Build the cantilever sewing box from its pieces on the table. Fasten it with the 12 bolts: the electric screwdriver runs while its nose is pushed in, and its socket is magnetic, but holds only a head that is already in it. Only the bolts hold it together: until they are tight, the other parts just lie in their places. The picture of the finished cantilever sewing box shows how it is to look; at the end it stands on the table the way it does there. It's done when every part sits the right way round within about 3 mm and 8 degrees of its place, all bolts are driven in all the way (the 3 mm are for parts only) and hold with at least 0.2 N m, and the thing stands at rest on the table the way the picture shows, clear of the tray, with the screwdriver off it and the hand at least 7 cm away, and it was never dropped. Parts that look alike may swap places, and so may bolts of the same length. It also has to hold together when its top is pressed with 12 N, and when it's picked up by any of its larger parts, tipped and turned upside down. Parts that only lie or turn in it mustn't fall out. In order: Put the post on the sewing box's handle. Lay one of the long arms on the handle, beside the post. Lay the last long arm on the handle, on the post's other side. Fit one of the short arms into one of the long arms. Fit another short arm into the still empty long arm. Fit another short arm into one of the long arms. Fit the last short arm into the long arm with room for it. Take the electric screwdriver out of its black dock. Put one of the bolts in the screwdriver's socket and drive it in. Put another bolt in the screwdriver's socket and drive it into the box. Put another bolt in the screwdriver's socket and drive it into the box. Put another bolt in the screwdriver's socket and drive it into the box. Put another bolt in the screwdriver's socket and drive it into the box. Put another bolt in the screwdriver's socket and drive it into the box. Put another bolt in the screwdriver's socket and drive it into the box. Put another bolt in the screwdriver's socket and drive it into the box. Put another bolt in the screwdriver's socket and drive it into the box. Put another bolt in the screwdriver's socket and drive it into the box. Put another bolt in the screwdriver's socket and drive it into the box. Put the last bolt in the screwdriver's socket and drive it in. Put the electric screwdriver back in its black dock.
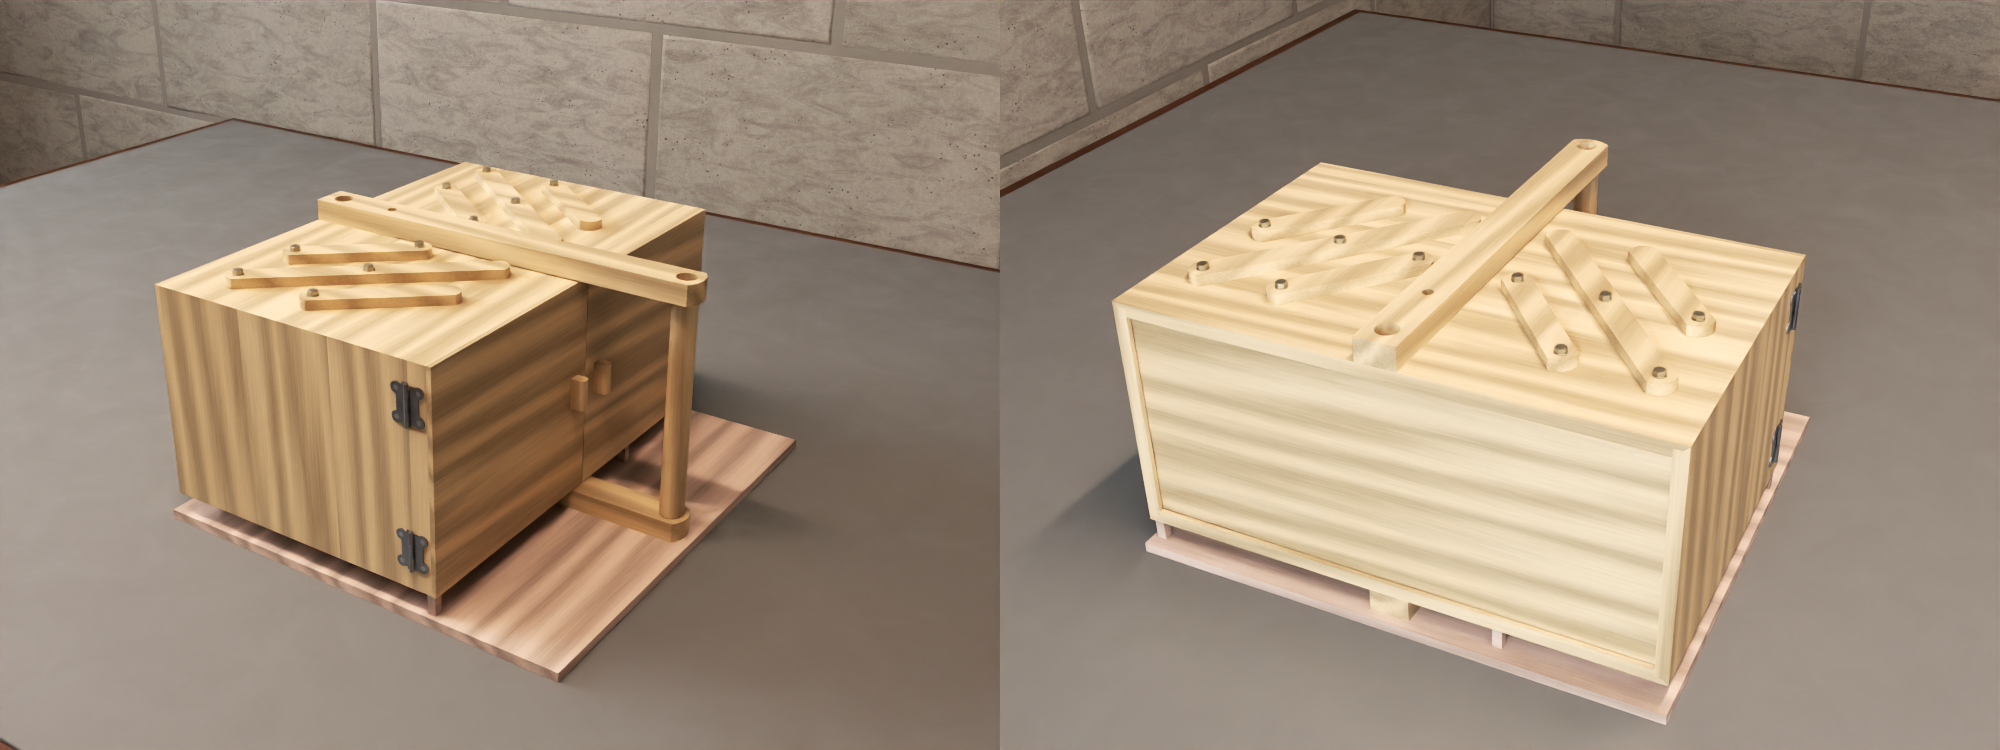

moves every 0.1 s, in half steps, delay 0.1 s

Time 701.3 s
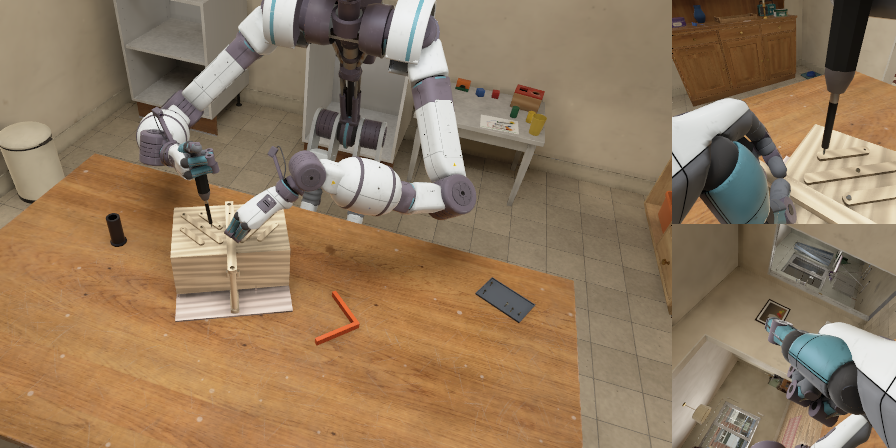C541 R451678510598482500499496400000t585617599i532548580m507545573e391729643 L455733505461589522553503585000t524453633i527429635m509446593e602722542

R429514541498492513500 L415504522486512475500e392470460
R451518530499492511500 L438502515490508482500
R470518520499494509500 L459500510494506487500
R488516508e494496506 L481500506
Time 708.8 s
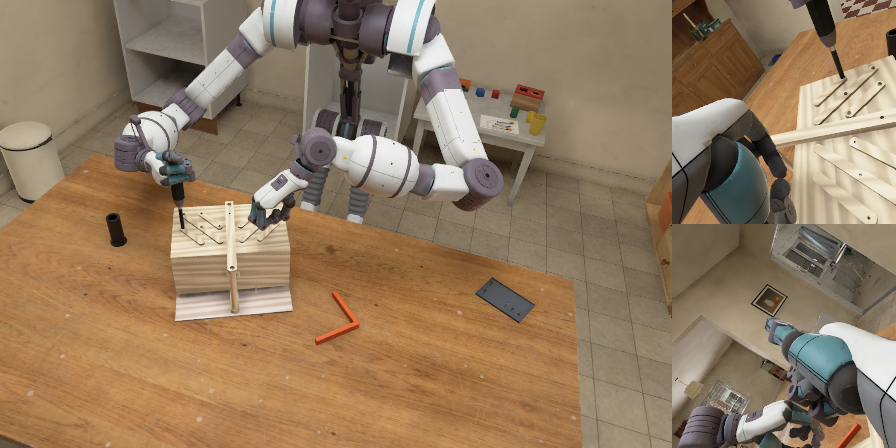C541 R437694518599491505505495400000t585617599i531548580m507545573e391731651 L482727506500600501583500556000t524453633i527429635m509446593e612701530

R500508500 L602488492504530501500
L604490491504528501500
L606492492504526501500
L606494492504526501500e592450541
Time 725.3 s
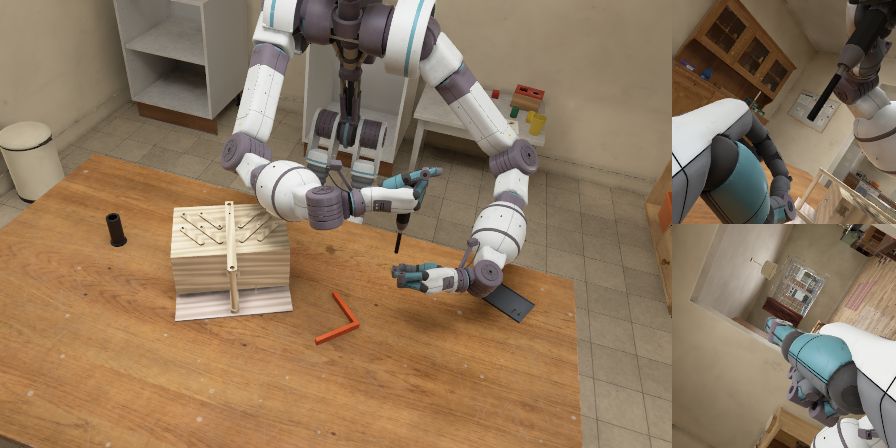C541 R569672498565489575575495434000t585617598i532547579m507544572e455716566 L560743486407517534538537585000t524450633i528435635m509444579e659721590

L491478492528486523500e469548543
L494484495528486523500e465548544
L496482495529486525500e463548545
L498478492527486525500e461544543
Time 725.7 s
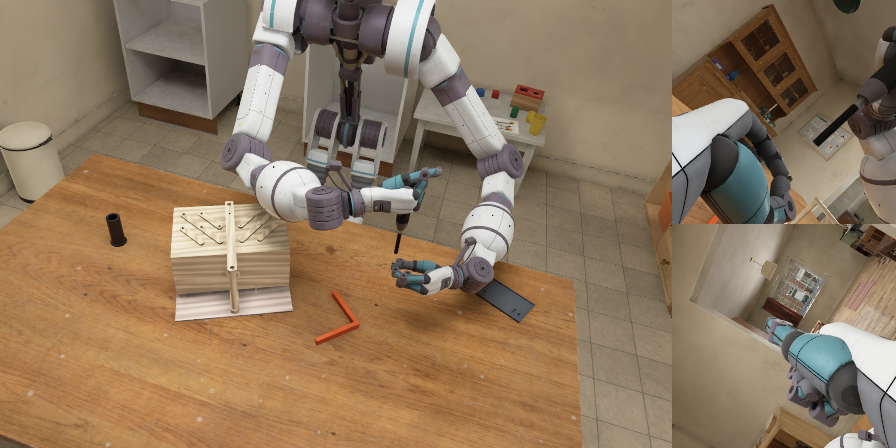C541 R569673498565489575575495434000t585617598i532547579m507544572e455717566 L558738484403496526524523594000t524450633i528435635m509444579e653730599

L498482492526488523500e462544541
L498478492524490522500e463538536
L499478496518492518500
L499476498512492513500e480518523
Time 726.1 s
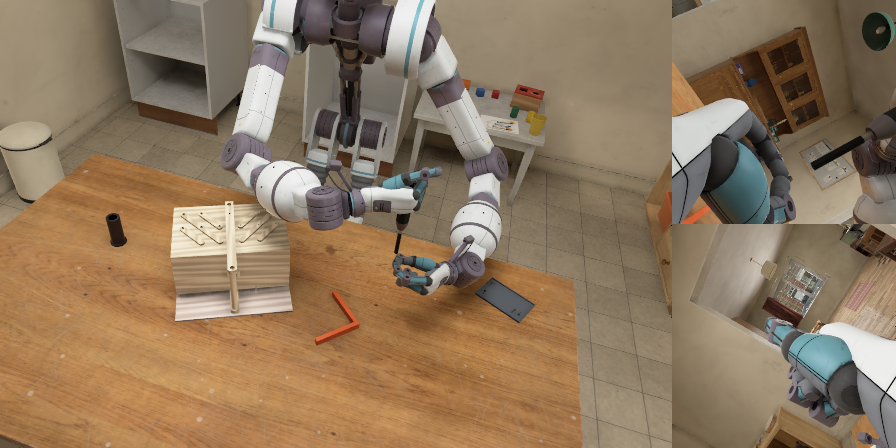C541 R569673498565489575575495434000t585617598i532547579m507544572e455717566 L558733482404476515513508599000t524450633i528435635m509444579e646738607

L500482500e482516518
L500490500503498503500
hold
hold
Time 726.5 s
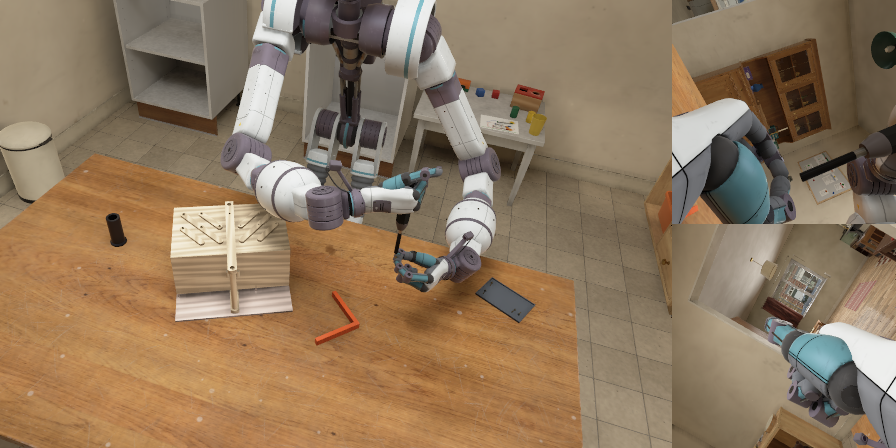C541 R569672498565489575575495434000t585617598i532547579m507544572e455716566 L558729482405469510510503600000t524450633i528435635m509444579e643741611

L500498500
hold
hold
hold
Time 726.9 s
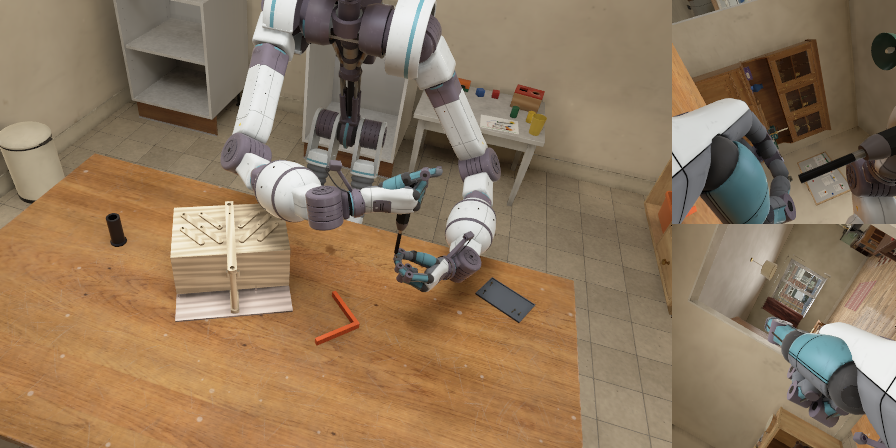C541 R569672498565489575575495434000t585617598i532547579m507544572e455716566 L558729482405469510510503600000t524450633i528435635m509444579e643741611

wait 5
R499502498
R499508496496500501500
R501512496
R501510498
hold
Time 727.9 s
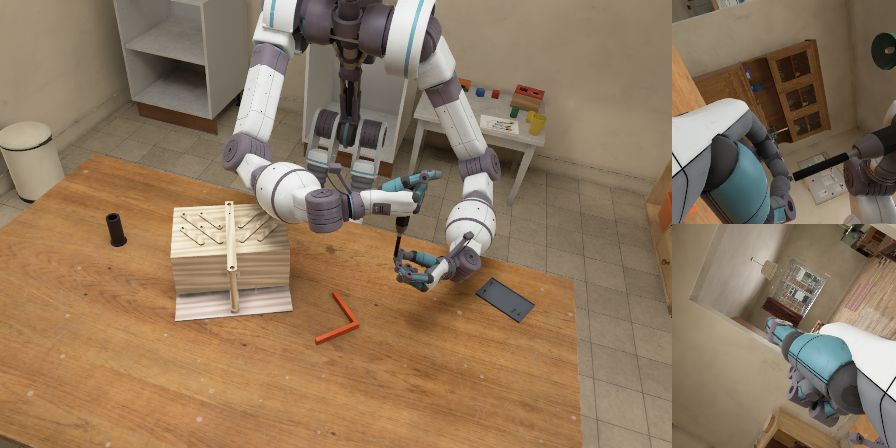C541 R569674497565490575575495434000t585617598i532547579m507544572e456717566 L558729482405469510510503600000t524450633i528435635m509444579e643741611

R502500499
R502500501
R505500503
R507500504e495498497 Li500503499
